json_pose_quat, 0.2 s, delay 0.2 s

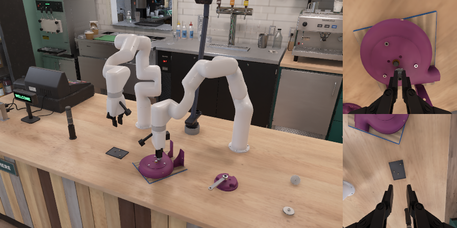R 454 -263 234, 0 0 -100, 96 -26 0, 28. L 441 -18 92, 1 -1 -100, -71 -71 0, 8. Camera 1584 590 962, -81 -38 -44, -43 90 0
{"right": {"position": [0.454, -0.263, 0.234], "rotation": [0.002, -0.794, -0.607, -0.001], "gripper": 0.028}, "left": {"position": [0.441, -0.018, 0.092], "rotation": [0.001, 0.923, -0.384, 0.006], "gripper": 0.008}}

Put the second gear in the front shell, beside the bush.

{"left": {"position": [0.442, -0.017, 0.084], "rotation": [0.001, 0.921, -0.391, 0.007], "gripper": 0.000}}
